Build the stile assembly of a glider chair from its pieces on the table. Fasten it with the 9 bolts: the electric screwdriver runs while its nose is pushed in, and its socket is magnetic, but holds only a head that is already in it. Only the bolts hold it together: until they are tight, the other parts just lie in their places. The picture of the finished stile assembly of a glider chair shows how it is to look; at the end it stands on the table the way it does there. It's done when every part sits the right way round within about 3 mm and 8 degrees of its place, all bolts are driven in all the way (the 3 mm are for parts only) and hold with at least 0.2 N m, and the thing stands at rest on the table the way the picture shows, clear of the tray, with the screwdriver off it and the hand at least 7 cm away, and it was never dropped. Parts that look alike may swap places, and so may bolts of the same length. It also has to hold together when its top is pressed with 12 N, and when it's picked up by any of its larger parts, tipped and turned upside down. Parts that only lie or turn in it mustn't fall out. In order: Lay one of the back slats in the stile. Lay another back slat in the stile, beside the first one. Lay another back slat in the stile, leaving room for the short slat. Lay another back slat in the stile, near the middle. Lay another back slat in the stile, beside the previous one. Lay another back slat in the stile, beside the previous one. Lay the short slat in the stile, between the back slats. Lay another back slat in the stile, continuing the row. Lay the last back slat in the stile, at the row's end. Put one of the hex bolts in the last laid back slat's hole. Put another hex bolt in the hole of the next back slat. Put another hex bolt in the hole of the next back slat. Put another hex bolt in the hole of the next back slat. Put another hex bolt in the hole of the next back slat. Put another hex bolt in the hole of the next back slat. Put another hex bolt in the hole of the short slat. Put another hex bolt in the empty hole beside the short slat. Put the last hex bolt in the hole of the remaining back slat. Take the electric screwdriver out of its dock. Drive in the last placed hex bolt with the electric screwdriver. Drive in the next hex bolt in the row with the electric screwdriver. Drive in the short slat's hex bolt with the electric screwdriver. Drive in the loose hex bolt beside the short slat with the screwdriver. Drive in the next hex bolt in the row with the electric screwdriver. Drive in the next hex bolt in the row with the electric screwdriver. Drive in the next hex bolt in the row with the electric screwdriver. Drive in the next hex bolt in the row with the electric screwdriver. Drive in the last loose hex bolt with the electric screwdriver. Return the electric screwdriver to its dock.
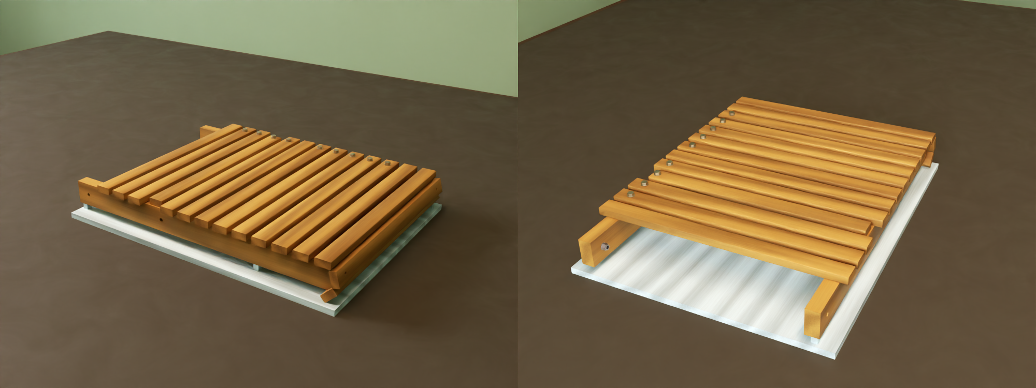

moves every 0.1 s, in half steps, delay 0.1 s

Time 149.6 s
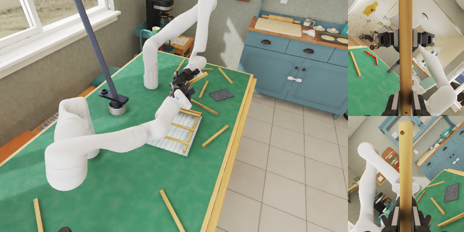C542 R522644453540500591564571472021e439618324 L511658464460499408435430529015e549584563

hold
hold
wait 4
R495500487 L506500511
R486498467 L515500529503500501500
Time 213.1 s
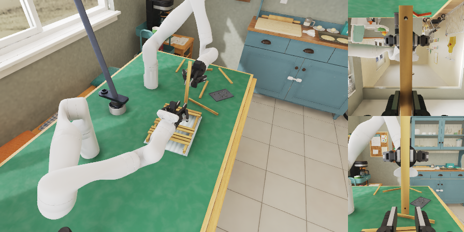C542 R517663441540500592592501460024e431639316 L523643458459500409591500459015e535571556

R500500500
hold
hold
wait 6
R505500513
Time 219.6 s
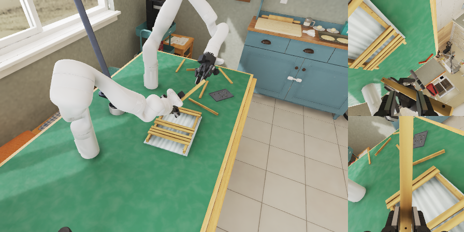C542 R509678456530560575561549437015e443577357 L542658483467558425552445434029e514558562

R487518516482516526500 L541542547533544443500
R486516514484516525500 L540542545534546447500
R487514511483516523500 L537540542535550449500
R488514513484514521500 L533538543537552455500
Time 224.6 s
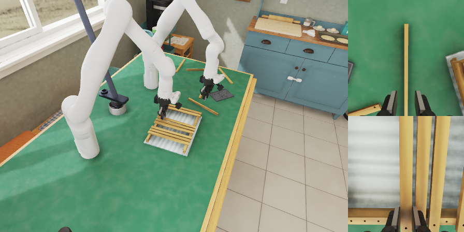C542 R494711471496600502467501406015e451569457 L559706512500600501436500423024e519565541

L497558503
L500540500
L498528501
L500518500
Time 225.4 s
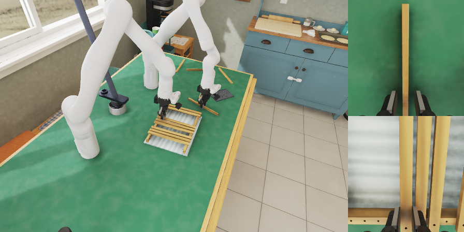C542 R494711471496600502467501406015e451569457 L558721513500600501436501423024e528572535

hold
hold
hold
hold
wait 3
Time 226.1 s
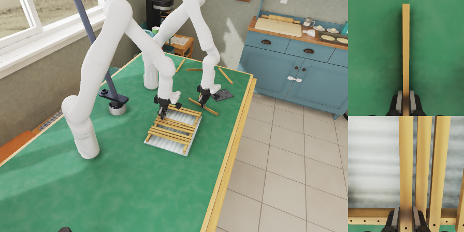C542 R494711471496600502467501406015e451569457 L558721513500600501436501423007e528572535

hold
Re514494469
hold
hold
hold
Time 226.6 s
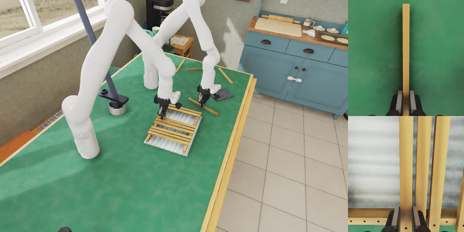C542 R494711471496600502467501406015e453568453 L558721513500600501436501423007e528572535

hold
hold
hold
R500500500500500500514
R500500500500500500504
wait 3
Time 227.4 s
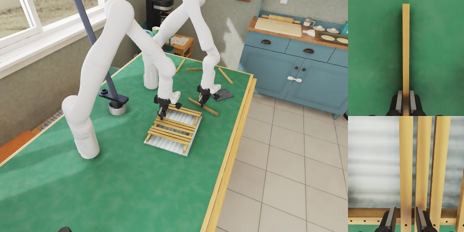C542 R494711471496600502467501406029e453568453 L558721513500600501436501423007e528572535

hold
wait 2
R500496500
R500484500
R500472500
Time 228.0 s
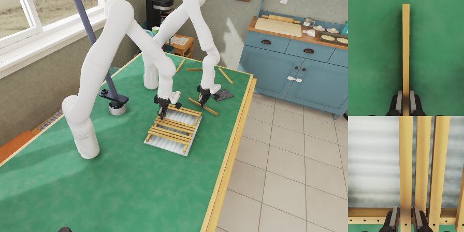C542 R494710471496600502467501406019e453568453 L558721513500600501436501423007e528572535

R501470502
R500474500500498500500
R505480496503488497500
R511482490507474495500
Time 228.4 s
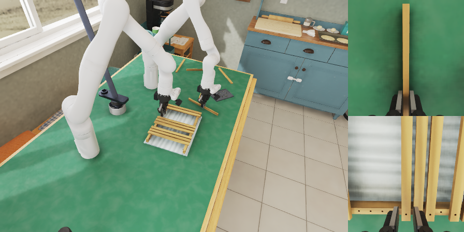C542 R494705471496600503468501405019e450566451 L558721513500600501436501423007e528572535

R517480481509462495500e508486442
R520476478510456492500e514484421
R524474478512454491500e513484412
R523476481512452491504e514490416 L500496500
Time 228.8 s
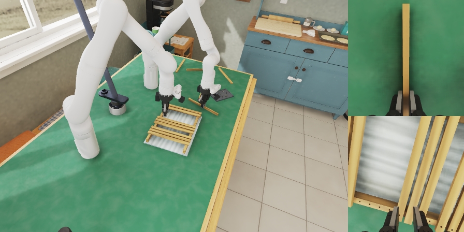C542 R498701467500600507492507401019e450562440 L558721513500600501436501423007e528572535

R523476481511454490500e510492416 L500478500
R521476482510456488500e505494420 L499454498498504501500
R518478480510458488500 L495430493494520502500
R521478482509458488500 L491420493491538503500
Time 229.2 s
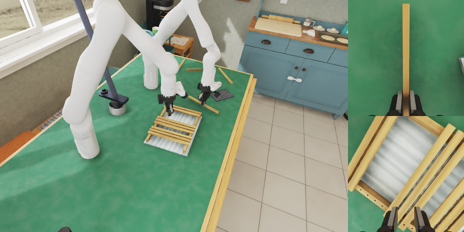C542 R503695463504599516530514406023e452561423 L558715513500600500434500425007e525570537

R520480484509460488500 L490428489486548503500e485470582
R520482484508462486500 L491444488484552504500e508486591
R520482484508462486503 L492452484484554504500e518496589
R521480482508460486503 L493454481484554502500e519502587
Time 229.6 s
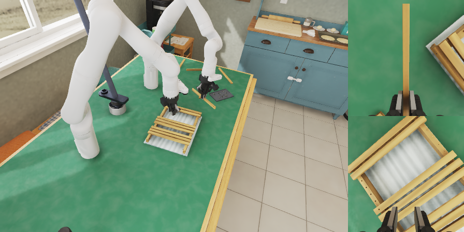C542 R507691459508597523557515419023e451560413 L556701510497600491412493453007e521563553

R520478480507460485503 L489460476483554500500
R520478480505460485495 L488464473482552498500
R519478482505460483500 L482466468480554497500
R521478482506460483495 L478468468480556497500e514510550
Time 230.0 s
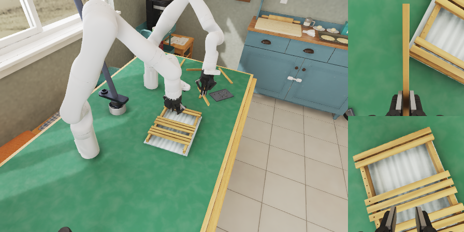C542 R512686456511595530580510440026e450560403 L553692505493598482401491491007e523563567

R520478480506460483506 L475470462479558495500
R522478479506462481500 L474470458478558491500
R521480482506462481500 L471472455475560490500
R521478482505460479500 L468476452474562488500
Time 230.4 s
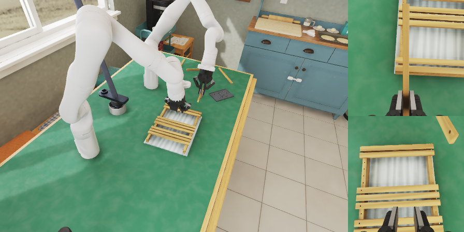C542 R516681452514592536594499466021e448561393 L548685497488595471406499534007e525565576

R521478482504460477500 L467476450472562487500
R521478482503460478500 L464474449470562483500
R521478482503462478500 L466472448469564479500
R520478480504462475504 L463470445468566476500
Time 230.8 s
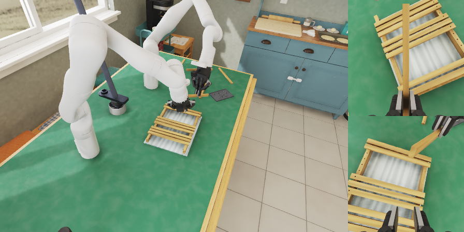C542 R521676448518589543598483494021e447564382 L541680486483590459432519570007e531570584

R518478480504460475500 L464468443464566473500
R521476482501460474500 L463466439462566471500
R524476483502460471497 L462464437460568466500
R523474481502460471500 L461462435457568463500
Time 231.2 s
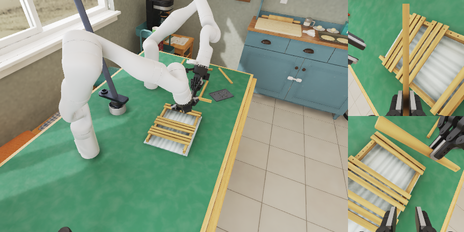C542 R525671444521584550591464522025e446569370 L533673474477581446478549584007e541579589

R522476479502462470500 L461474433459560464500
R523474481501462468500 L463492433465548468500
R522476479498460467500 L467510444477530479500
R523472477500458464500 L480520463490512491500
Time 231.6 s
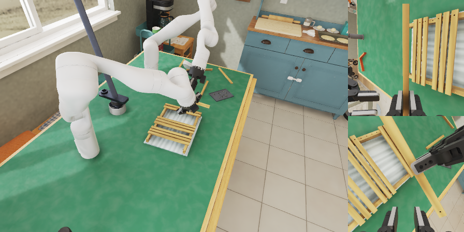C542 R529666441524579556574448542022e445577358 L526669462473572436522569569007e552591588

R526472478499458462500 L491520480
R530476478498458460505
R528488494498468467500
R521508505499482481500
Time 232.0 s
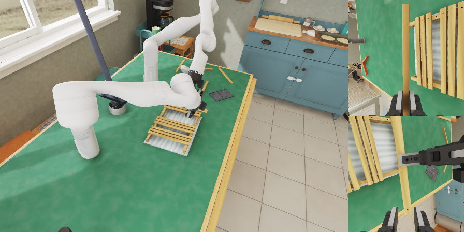C542 R535660436528572564536431563022e446588346 L523672456472571435529571565007e555593583

R510512516
R503508509499498498497 L500500500
hold
hold
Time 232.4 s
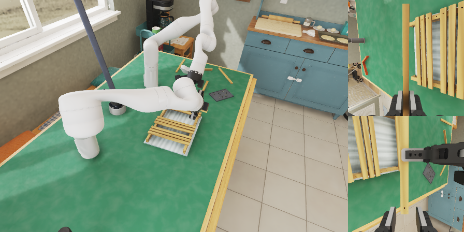C542 R537662437528571565528429565027e449593343 L523672456472571435528571565007e555592583

R500498500500502500507
hold
R500500500
hold
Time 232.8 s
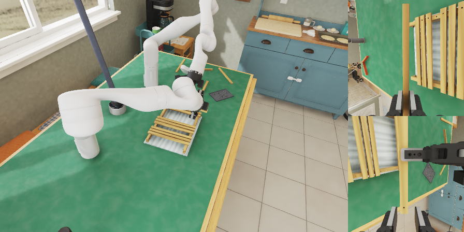C542 R537661437529571565529429565024e448593343 L523672456472571435528571565007e555592583

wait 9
R501502502
R503510508
R506522517500498500500
R510534526
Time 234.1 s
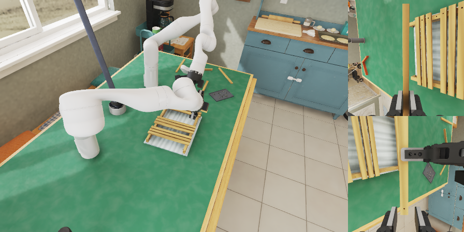C542 R537663439529571565529429564024e449593344 L523672456472571435528571565007e555592583

R513538529
R511530526
R509522518502500499500
R504512511
